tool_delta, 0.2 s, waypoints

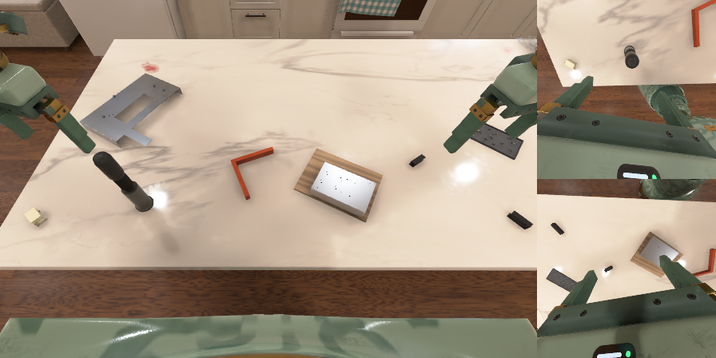R 351 302 271, 0 100 0, -97 0 -26, 110. L -348 303 270, 0 100 0, 97 0 -25, 110. Base. Head 0 58. Camera 601, 0 85 53, 100 0 0

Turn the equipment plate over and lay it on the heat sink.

R499500500500500500500 L500499500500499499500 B507507500
